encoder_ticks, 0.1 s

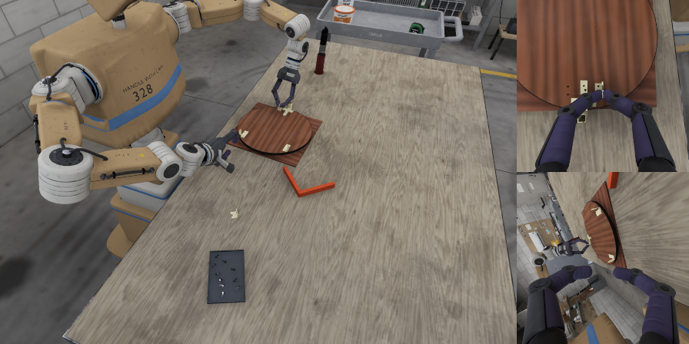R joints 97 48 -114 114 -10 11 -86, 402 -59 141, 14 87 -47, -37 -40 -84, 28, tips 0 -23 130, 0 22 131. L joints 101 47 -113 69 -72 37 112, 425 349 52, -12 -42 -90, -99 6 10, 0, tips 0 7 145, 0 -6 146. Torso joints 404. Base. Camera 758 -761 824, -25 65 -71, 93 37 1
3153,2597,751,3350,1932,2178,1074,28,0,-23,130,0,22,131,3200,2582,759,2834,1230,2473,3319,0,0,7,145,0,-6,146,404,0,0,2048

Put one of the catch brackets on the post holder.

3153,2598,751,3351,1932,2178,1074,28,0,-23,130,0,21,131,3193,2607,773,2857,1247,2462,3320,0,0,-3,141,0,8,139,404,0,0,2048
